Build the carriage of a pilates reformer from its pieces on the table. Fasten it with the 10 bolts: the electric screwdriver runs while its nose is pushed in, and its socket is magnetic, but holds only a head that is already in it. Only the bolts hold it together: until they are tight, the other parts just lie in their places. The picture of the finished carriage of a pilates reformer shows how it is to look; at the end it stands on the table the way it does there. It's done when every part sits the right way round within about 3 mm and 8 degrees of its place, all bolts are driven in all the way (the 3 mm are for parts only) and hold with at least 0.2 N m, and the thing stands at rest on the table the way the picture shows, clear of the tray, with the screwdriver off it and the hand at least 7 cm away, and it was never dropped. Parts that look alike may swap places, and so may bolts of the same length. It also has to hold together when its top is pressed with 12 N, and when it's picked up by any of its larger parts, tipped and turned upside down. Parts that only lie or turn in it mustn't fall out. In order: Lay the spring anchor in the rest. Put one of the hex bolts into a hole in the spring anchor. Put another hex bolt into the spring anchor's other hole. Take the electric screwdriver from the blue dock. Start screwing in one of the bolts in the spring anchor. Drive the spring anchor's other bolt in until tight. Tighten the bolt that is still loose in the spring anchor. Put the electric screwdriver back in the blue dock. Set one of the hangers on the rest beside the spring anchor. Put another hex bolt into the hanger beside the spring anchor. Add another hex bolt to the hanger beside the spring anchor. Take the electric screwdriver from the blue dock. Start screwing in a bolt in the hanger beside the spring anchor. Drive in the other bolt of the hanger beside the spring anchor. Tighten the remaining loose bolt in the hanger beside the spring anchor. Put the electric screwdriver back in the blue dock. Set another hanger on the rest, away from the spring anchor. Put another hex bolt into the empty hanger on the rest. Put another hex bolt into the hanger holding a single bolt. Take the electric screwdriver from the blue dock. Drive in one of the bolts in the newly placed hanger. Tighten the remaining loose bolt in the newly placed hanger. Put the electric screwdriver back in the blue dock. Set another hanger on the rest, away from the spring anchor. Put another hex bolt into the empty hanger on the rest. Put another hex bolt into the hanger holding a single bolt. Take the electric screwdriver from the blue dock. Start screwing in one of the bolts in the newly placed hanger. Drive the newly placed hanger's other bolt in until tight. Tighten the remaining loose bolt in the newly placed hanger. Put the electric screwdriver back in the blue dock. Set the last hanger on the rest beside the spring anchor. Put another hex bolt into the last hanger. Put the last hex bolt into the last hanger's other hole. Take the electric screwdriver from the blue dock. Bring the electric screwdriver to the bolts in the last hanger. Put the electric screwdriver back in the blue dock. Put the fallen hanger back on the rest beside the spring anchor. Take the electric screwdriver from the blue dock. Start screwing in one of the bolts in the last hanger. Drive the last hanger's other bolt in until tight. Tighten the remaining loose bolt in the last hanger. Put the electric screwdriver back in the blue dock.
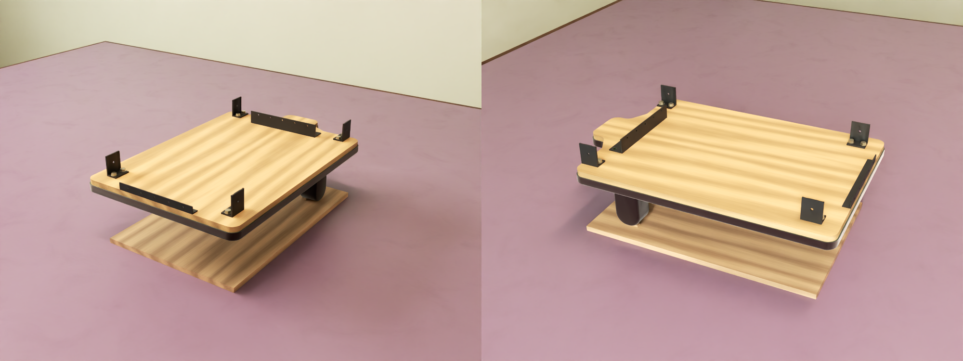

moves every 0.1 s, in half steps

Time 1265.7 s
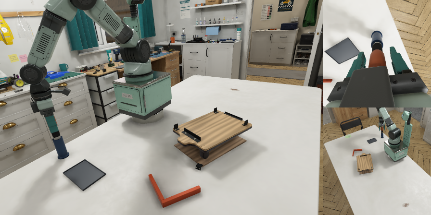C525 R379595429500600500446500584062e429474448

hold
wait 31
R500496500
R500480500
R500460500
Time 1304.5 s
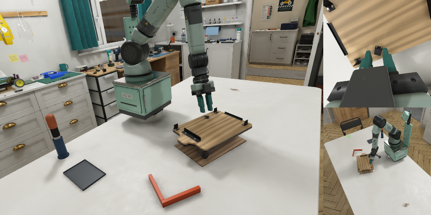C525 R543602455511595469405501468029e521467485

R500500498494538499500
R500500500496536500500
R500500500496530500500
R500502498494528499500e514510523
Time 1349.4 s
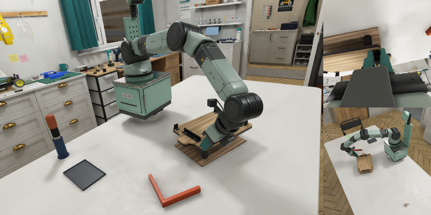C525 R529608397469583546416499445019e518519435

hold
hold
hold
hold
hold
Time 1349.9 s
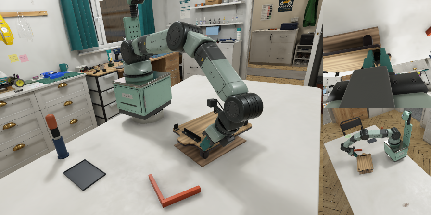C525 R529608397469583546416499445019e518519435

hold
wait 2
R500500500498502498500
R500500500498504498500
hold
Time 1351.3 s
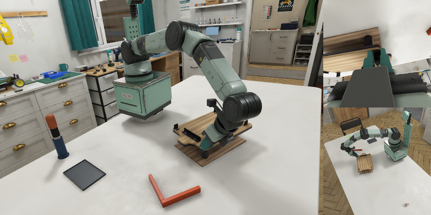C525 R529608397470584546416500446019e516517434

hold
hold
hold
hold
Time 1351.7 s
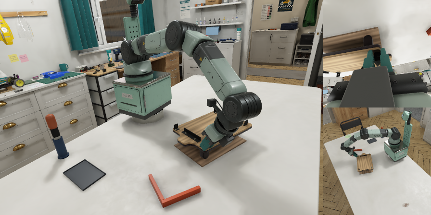C525 R529608397470584546416500446019e516517434

hold
hold
hold
hold
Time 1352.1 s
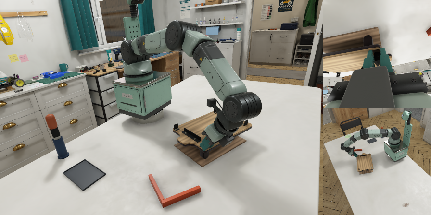C525 R529608397470584546416500446019e516517434

hold
hold
hold
hold
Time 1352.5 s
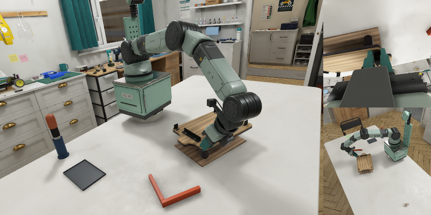C525 R529608397470584546416500446019e516517434

hold
hold
hold
hold
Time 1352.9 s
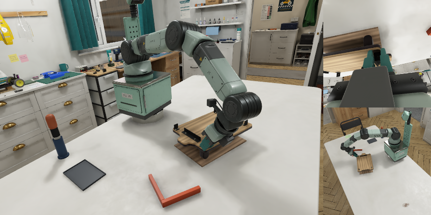C525 R529608397470584546416500446019e516517434

hold
hold
hold
hold
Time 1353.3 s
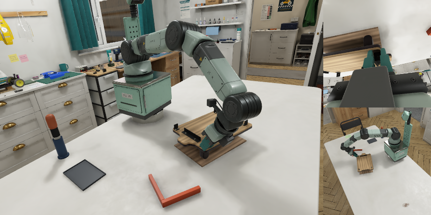C525 R529608397470584546416500446019e516517434

hold
hold
hold
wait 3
R500500500500500500515
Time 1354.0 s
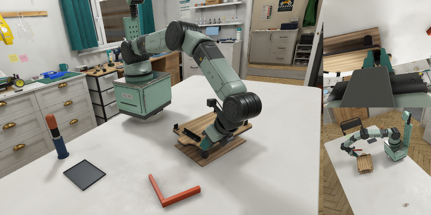C525 R529608397470584546416500446019e516517434

R500500500500500500509
hold
hold
R500496500
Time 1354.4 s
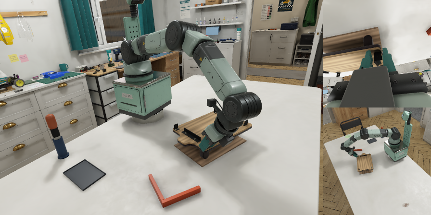C525 R529608397470584546416500446028e516517434

R500490500
R500482500
R500476500
R500476500
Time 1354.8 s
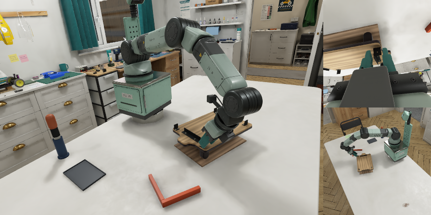C525 R529603397471584546416500446028e516515435

R500486500
R500492500
hold
hold
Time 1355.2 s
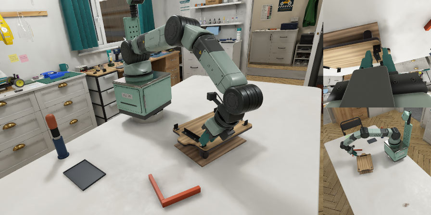C525 R529602397470584546416500446028e516513435

hold
hold
Re493500493
hold
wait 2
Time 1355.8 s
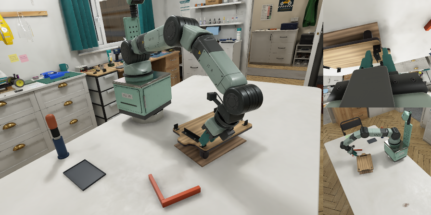C525 R529602397470584546416500446028e515513434

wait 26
R494498501
R473486505498508498500
R449472509494516497540
R424466513492522495540
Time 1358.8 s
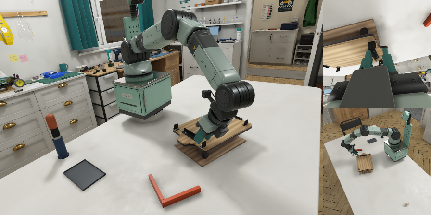C525 R524599399474585546413500451028e512506435

R408466517492526495540
R402468519490530495531
R402468519490530497500
R402472517490530497500
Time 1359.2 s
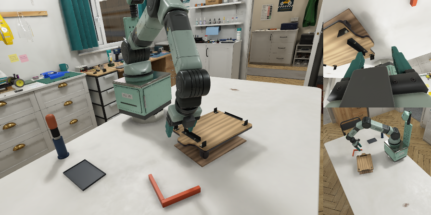C525 R504593403486589544405500470070e500488438

R400476517490530497500
R398478518488530499500
R398476518488530499500
R398476518488530499500
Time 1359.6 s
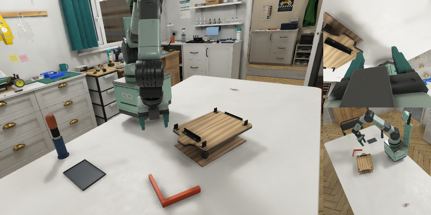C525 R485588406496592539401500489070e488476442

R400478519490530499500
R397480522490530501500
R395480524490530503500
R397480522490530503500
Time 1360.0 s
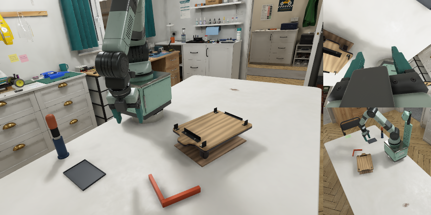C525 R461583412505595531401500514070e476468447

R398478520488530503500
R396478520488532503500
R395480522490532503500
R396482520489530505500
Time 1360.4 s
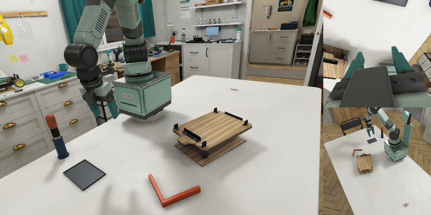C525 R439579417509597521407501537070e465463451

R396482518489530505500
R396480520491532505500
R397480522491532507500
R397480522489532509500
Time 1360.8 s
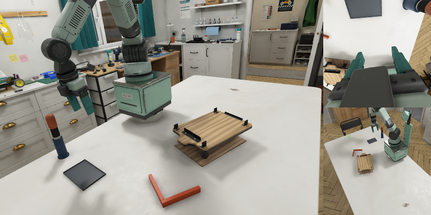C525 R417575422509599512418500557070e456461455

R400484521489530509500
R393486522491532507500
R393490522493532507500
R402492519493528509500
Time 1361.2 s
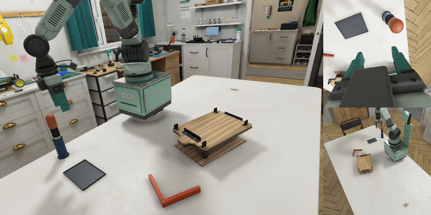C525 R397572426506600504432501573070e447461456

R416496514493524509500
R435502510495520506500
R457506506498512504500
R478506504
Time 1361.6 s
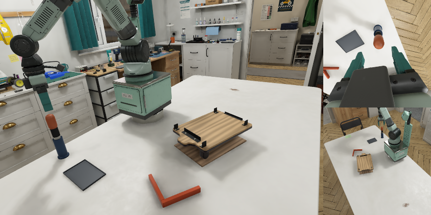C525 R380572429501600500445500583070e440464455

R494502501500502502500
hold
hold
hold
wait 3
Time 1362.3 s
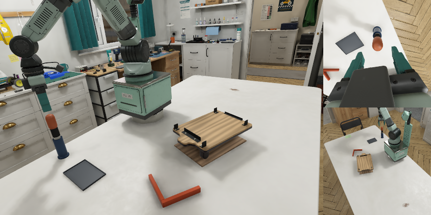C525 R380572429500600500446500584070e440464454

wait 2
R500506500500500500488
R500530502
R498556502
R500572502
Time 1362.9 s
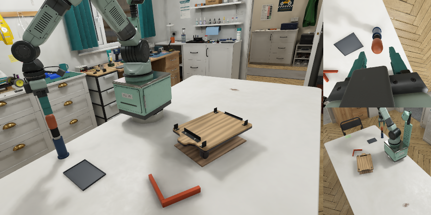C525 R380576429500600500446500584058e438467452

R500570500
R500562500
R500552500
R500536500
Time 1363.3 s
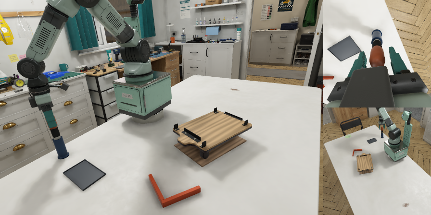C525 R379591430500600500446500584058e433473447

R500526500
R500516500
R500508500500500500460
R502504500500500500460
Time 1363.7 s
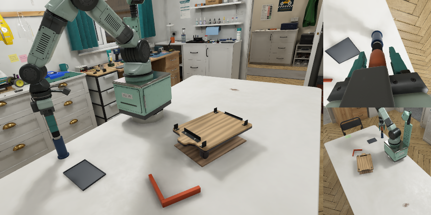C525 R379595429500600500446500584058e431475446

R500500500500500500460
R500500500500500500460
R500500500500500500460
R500500500500500500490
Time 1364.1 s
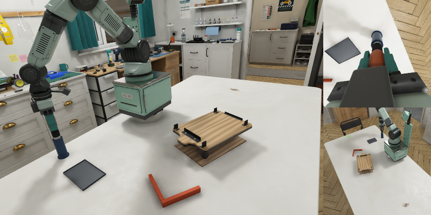C525 R379595430500600500446500584034e431475446

R500500500500500500490
R500500500500500500490
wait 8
Re493496507
hold
hold
hold
hold
hold
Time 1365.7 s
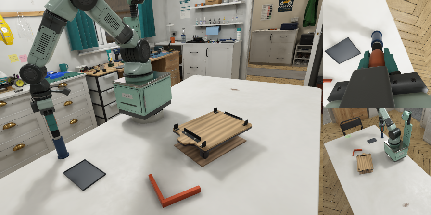C525 R379595430500600500446500584034e430475447

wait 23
R500496500
R500486500
R500466500
R500446498
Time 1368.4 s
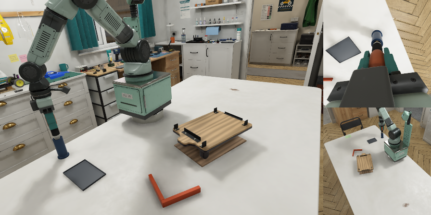C525 R379592430500600500446500584034e431473448

R500426498
R500412498
R498408500
R500416500
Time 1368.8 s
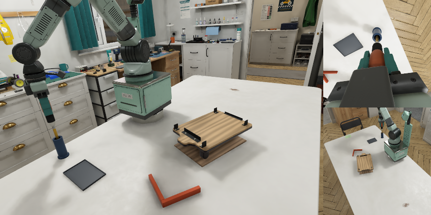C525 R379575429500600500446500584034e438465454

R516436498
R543464492
R572484485
R592494483
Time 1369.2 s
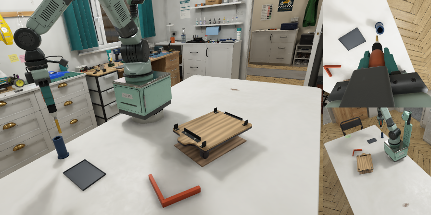C525 R385567428500600500446500584034e446459459

R604496482
R608496480
R604494480
R608494480
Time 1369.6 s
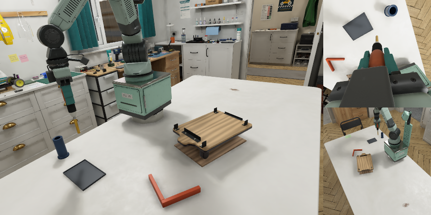C525 R410566423500600500446500584034e458455464

R608494482
R606494482
R604494480
R606496480
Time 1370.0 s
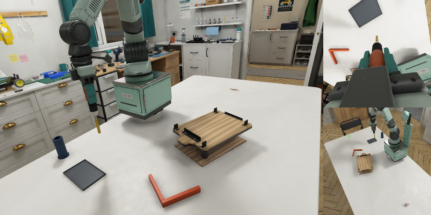C525 R432565419500600500446500584034e467452469

R607496478
R604500480
R608502480
R606502484
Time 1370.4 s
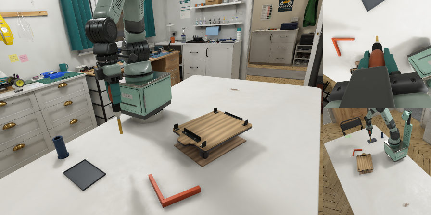C525 R455565414500600500446500584034e475452471

R606502482
R606504480
R604504480
R606502480
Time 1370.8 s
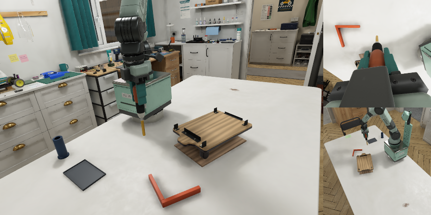C525 R474566411500600500446500584034e484454471

R609502478
R606504480
R610506482
R610508480
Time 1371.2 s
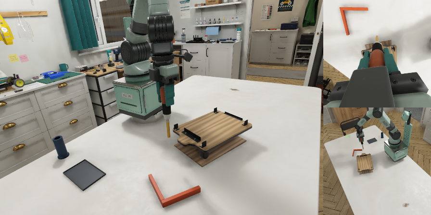C525 R500567406500600500446500584034e495458469

R600508479
R594510483
R576512485
R551516491
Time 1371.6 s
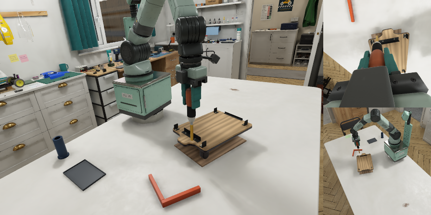C525 R519570402500600501446499584034e505464467

R529512495
hold
R502500498
hold
hold
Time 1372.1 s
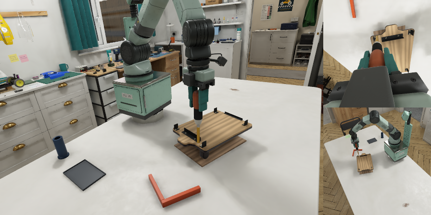C525 R523571401500600500446500584034e507466466

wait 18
R502500498
R508502497
R513504495
R513504495
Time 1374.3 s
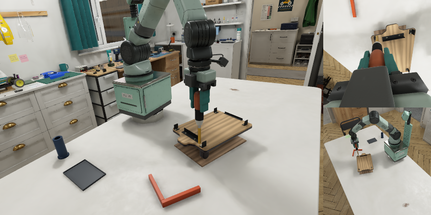C525 R524572400500600500446500584034e508467465

R509504495
R504504498
hold
R500502500
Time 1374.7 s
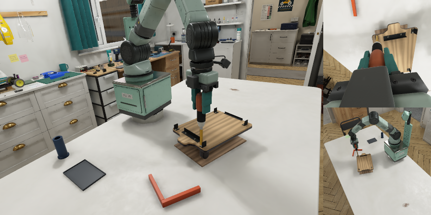C525 R526573400500600500446500584034e508468464

hold
R500500500
R500500500
hold
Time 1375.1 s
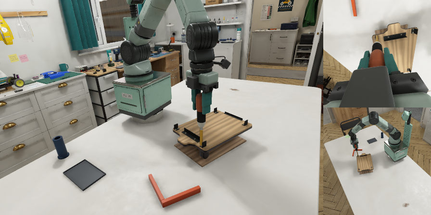C525 R526574400500600500446500584034e509468464

hold
hold
hold
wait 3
R500502500
